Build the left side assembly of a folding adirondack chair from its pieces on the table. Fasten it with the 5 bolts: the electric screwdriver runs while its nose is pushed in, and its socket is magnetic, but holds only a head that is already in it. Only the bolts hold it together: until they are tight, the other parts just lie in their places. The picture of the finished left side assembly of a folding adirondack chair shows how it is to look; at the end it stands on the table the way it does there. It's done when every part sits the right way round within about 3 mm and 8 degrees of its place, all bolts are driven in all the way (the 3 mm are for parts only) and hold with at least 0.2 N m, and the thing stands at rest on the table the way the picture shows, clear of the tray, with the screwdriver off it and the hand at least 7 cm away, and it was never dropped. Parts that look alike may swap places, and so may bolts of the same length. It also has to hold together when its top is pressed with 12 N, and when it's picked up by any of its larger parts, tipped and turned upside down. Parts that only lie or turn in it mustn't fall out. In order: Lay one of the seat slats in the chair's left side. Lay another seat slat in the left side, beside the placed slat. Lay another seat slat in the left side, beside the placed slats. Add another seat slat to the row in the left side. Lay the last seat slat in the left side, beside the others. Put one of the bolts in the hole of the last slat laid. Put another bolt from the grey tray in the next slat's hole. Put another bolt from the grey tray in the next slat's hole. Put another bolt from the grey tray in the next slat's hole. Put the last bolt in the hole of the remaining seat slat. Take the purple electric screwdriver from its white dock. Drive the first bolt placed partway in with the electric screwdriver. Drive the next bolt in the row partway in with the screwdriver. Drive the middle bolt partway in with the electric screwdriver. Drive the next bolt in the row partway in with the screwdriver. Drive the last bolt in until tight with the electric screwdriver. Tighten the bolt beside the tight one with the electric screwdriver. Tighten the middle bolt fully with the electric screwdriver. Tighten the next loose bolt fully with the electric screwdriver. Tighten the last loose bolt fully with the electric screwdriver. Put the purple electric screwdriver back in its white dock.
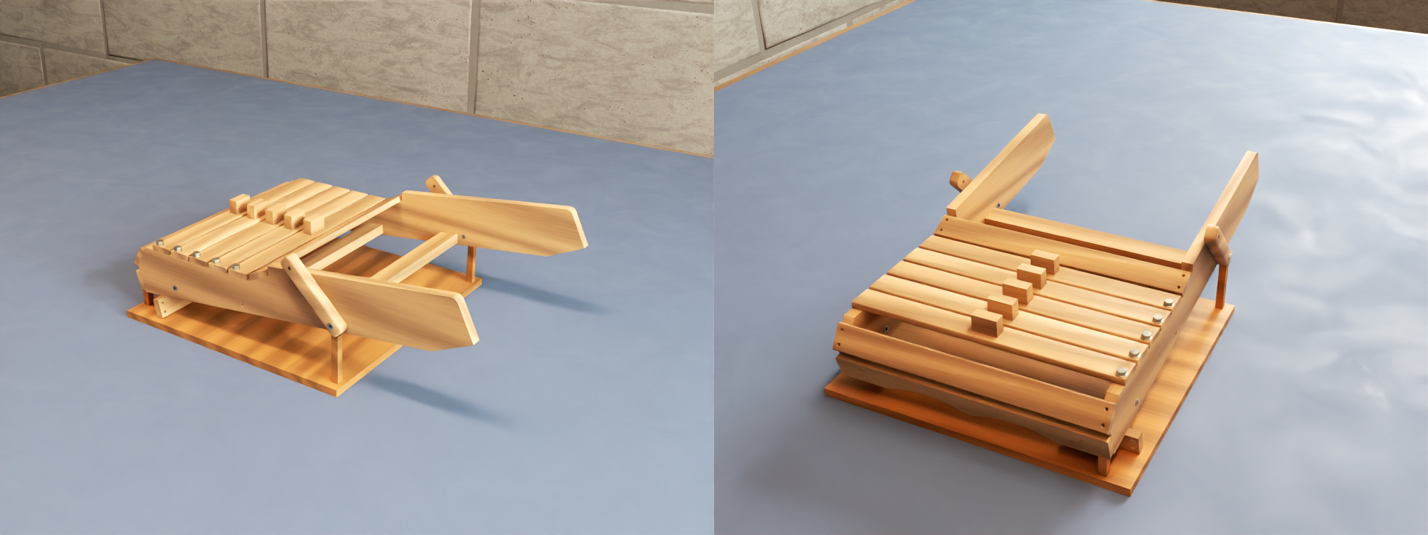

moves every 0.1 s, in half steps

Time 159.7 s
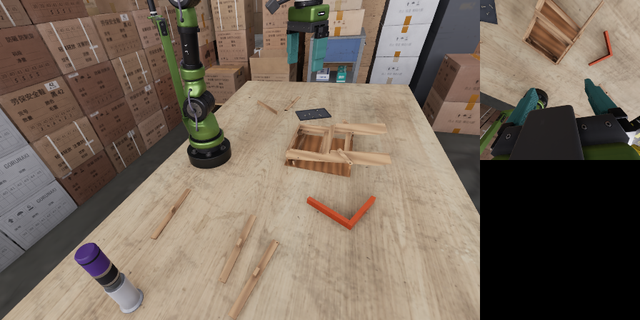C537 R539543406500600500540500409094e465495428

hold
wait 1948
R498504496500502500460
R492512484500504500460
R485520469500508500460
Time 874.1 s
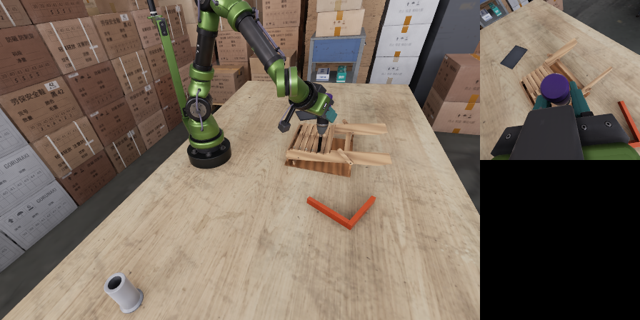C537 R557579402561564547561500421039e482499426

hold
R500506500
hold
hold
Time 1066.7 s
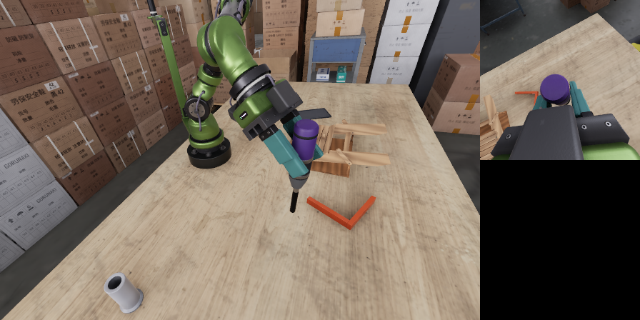C537 R520556316550572452431500428038e498507420

R438500455498538499500
R433502456498538499500e527520483
R430502457498538499500
R429502461498538499500
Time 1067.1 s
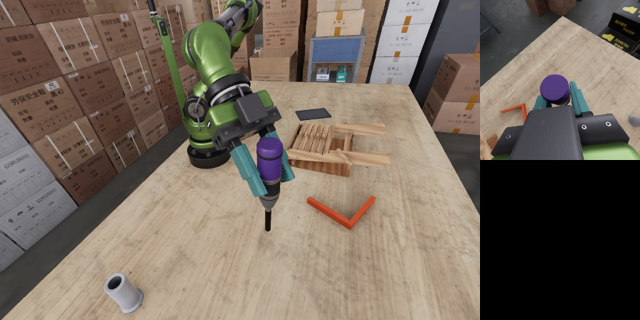C537 R505557306535572439413501451038e503511417

R429500466498536499500
R422498468497536500500e522524476
R417496472497538500500
R413494477498538499500
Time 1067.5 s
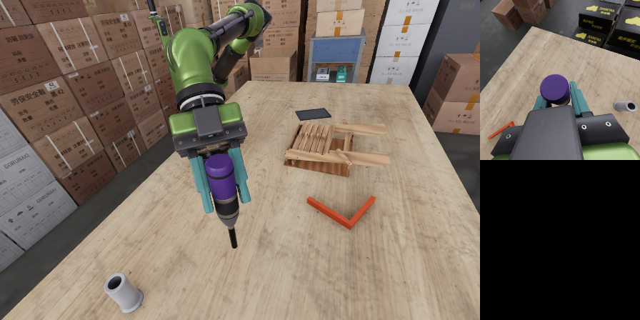C537 R489557299517570431403501477038e507515412

R411496480498538499500
R411498480497538500500e516528465
R411500483497538500500
R409500489497538500500
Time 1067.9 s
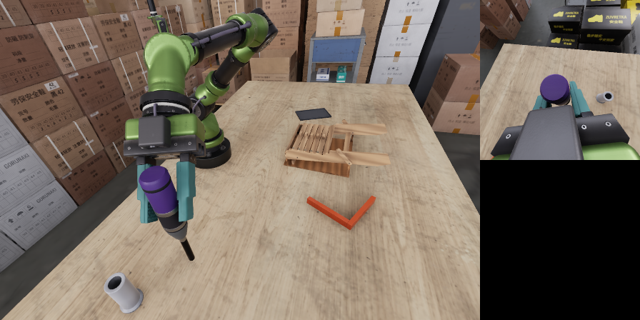C537 R472557295499570428400501502038e509521404

R408500495499538502500
R408502500499538502500e507530460
R406508504497536500500
R404518507497536500500
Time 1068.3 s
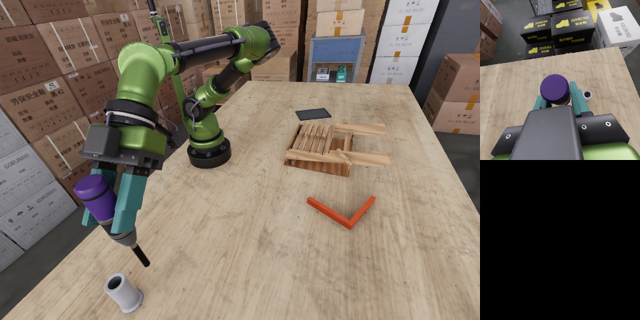C537 R449558295476568431406501533038e510526396

R404528507499536502500e495536452
R411540507499532502500
R432556505500524500500
R463574503500514500500e504536474
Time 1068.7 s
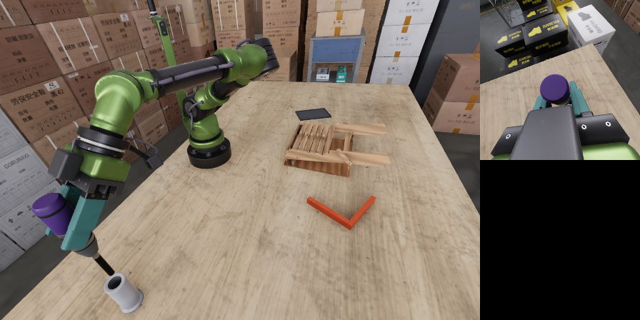C537 R430567296461568438416501554038e508533386

R486582502
R498582503
R499570502e508528489
R499556502
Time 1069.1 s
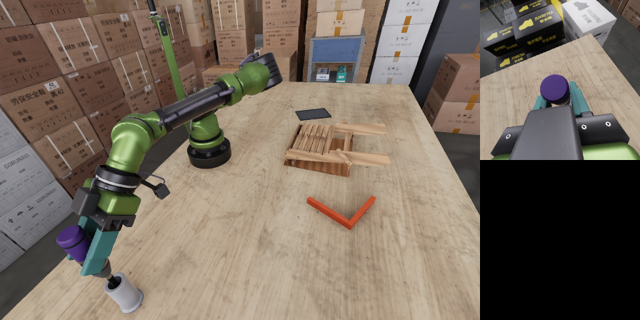C537 R428584296459568439417501556038e510540382

R499540502
R499530502
R500522500
R500516500
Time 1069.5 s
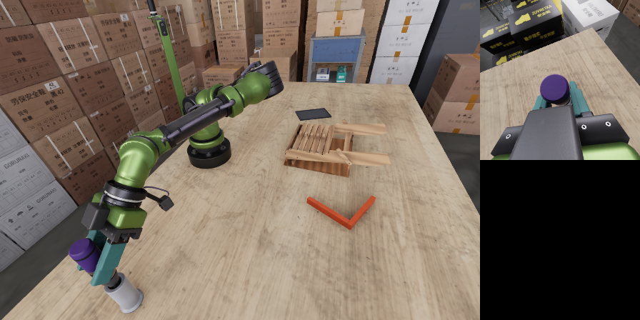C537 R428592296459568439417501556038e510543381

R500512500
R500510500
R502508501
R500506500
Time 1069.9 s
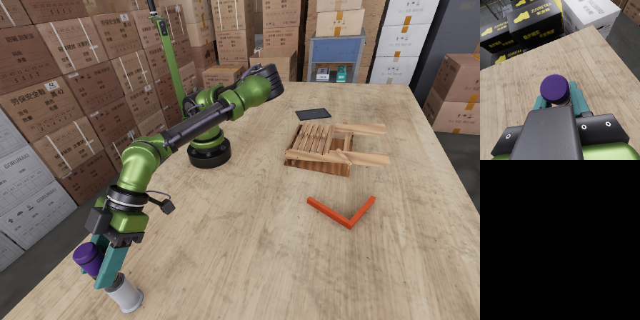C537 R427594296459568439417501556038e511544380

R500504500
hold
hold
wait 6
R501502498498500499532
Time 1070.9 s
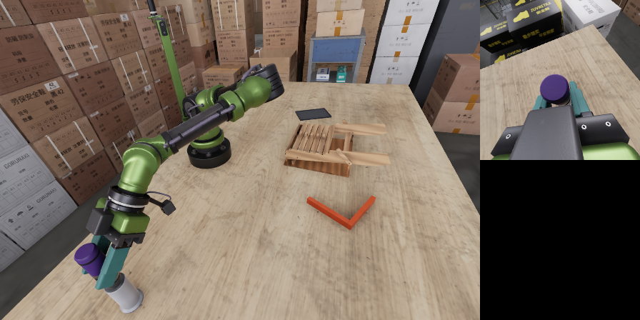C537 R427595297459568439417501556038e511544380

hold
hold
hold
hold
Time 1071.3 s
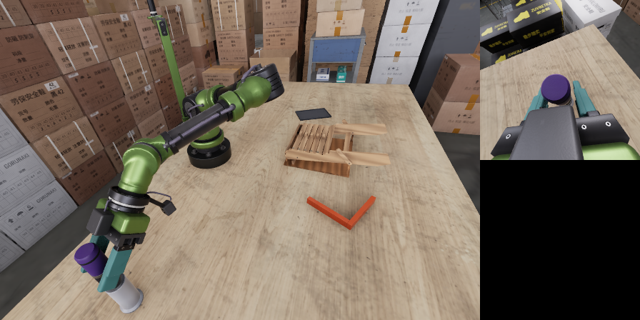C537 R428595296459568439417501556058e511544380

hold
hold
hold
R499498502
R504492508
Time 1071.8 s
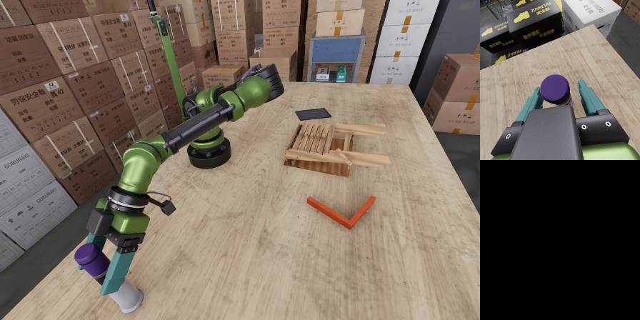C537 R428595297459568439417502556070e511544380

R510482517
R519470529
R523460539
R525450538
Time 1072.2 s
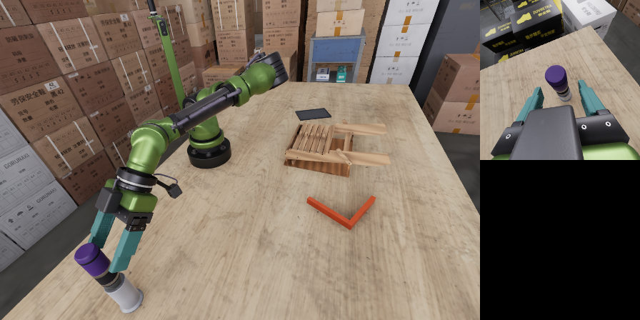C537 R432588304460568438417502556070e514540387

R522446531e518482543
R518456523
R511470515
R504486508
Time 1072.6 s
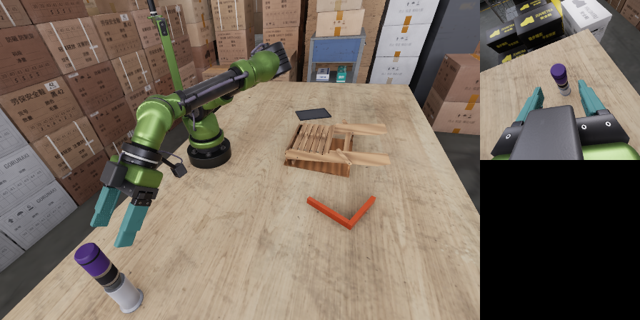C537 R435579308460568438417502556070e517536395

R500496503
hold
hold
hold
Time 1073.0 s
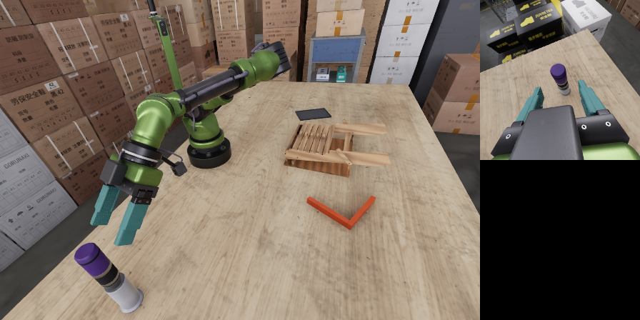C537 R435579308460568439417502556070e517536395

hold
hold
hold
hold
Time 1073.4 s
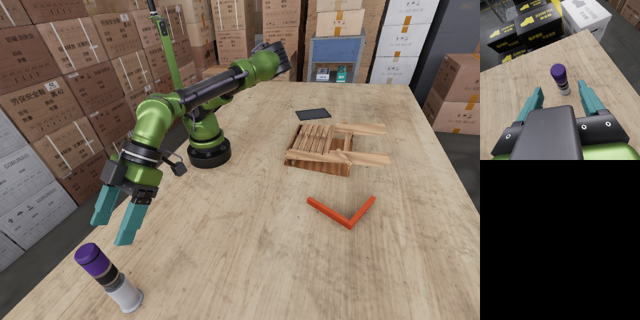C537 R435579308460568439417502556070e517536395

done
